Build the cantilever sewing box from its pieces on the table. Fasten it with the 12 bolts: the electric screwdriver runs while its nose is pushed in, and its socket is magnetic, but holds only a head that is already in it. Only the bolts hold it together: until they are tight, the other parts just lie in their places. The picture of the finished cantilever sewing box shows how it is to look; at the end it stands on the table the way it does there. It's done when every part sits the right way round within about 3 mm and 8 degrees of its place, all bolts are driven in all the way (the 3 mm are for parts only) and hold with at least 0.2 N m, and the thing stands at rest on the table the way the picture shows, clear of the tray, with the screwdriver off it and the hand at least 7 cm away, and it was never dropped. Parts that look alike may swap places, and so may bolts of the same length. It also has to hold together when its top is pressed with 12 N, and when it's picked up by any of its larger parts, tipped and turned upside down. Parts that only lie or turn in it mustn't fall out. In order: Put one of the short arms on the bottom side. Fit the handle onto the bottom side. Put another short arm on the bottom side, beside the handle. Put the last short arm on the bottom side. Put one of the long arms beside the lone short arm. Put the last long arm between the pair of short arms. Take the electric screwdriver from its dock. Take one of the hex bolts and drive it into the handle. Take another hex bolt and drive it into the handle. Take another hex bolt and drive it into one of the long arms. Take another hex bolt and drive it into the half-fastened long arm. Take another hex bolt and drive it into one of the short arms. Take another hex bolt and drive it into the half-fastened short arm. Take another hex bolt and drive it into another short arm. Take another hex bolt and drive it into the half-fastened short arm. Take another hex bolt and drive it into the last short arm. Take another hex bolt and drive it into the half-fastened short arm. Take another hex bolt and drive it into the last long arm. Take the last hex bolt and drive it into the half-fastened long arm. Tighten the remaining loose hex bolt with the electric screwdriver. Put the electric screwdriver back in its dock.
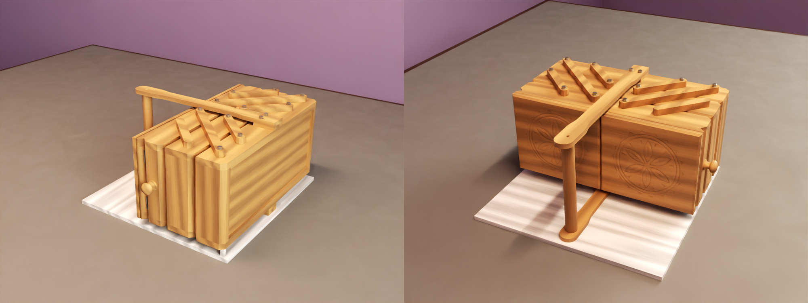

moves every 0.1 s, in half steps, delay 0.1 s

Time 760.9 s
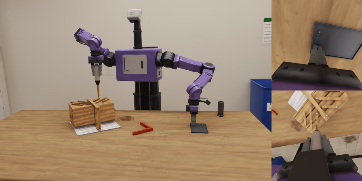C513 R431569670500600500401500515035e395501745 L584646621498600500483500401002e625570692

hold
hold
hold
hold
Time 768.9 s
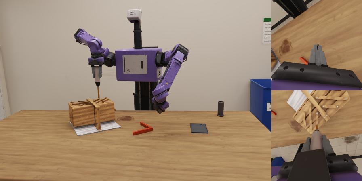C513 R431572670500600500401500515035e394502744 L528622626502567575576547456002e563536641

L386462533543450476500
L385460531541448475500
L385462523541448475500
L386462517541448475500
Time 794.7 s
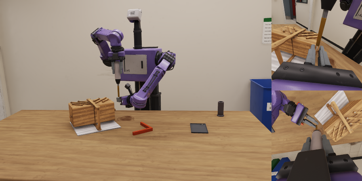C513 R469561632500600500401500514035e433504708 L469602632442515580581500559014e546546641

R461480513e469492515 L549500470492510507500
R431484522 L578508470482522513500
R404494530 L607518479470538522500
R387502536 L625526489460550528500
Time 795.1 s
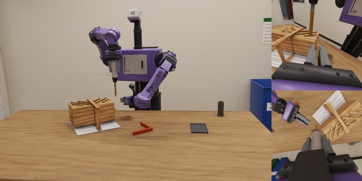C513 R462559634500600499401500514035e429502710 L477603628446518583584507553014e548548640

R379506538e414494549 L638534498452558533500
R378506540 L645538502451562535500
R383508539 L648538501450564537500
R395512534 L650538498450564537500
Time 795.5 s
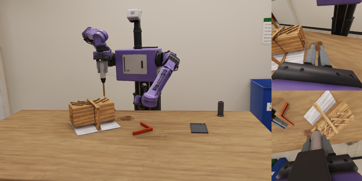C513 R443560639500600499401500514035e416501718 L498608627468532589592533521014e552548640

R422514526 L648538492449564536500
R452514517e467512518 L646540487449564536500
R477510508 L646542479449566536500
L643542476449566536500
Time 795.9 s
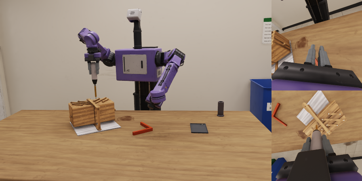C513 R430563643500600500401500514035e407502724 L521615626489553584583551479014e561541640

L641542472449566536500e605470525
L639540471449564536500
L638538473449564536500
L636536476449564536500
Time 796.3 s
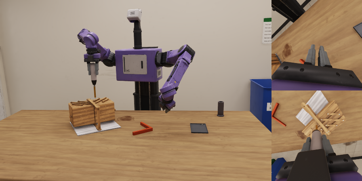C513 R430564643500600500401500514035e406503724 L544621621503574568558554439014e577536644

L635536483449564536500e655514580
L633536491448564537497
L630536496448564537500
L627536501446564536500
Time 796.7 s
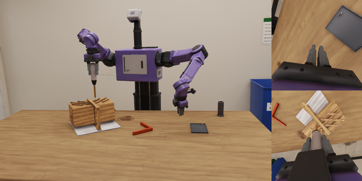C513 R430564643500600500401500514035e406503724 L566627618505590542522540411011e600537655

L622536505447564535500
L615534511450562534500e595674689
L597528510457552529500
L578522511466540520500
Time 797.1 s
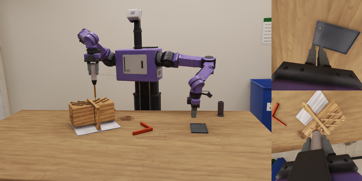C513 R430564643500600500401500514035e406503724 L585632619495599515483514402011e623557681

L551514507480524512500
hold
L510502503
hold
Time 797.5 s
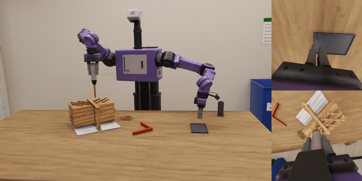C513 R430564643500600500401500514035e406503724 L593635620489599504470501405011e626572697

hold
hold
hold
hold
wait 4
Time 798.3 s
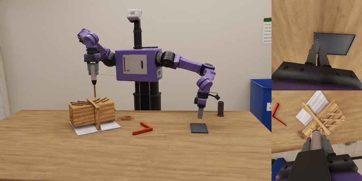C513 R430564643500600500401500514035e406503724 L594635620489599504469501405011e626572698

hold
hold
hold
hold
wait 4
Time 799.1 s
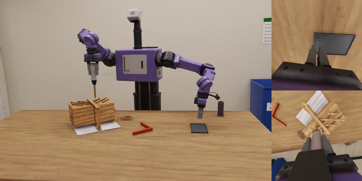C513 R430564643500600500401500514035e406503724 L594635620489599504469501405011e626572698

hold
hold
hold
hold
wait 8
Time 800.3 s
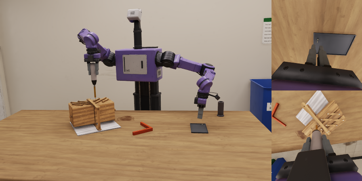C513 R430564643500600500401500514035e406503724 L594635620489599504469501405011e626572698

hold
hold
hold
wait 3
R501498503 L503518499498498499500
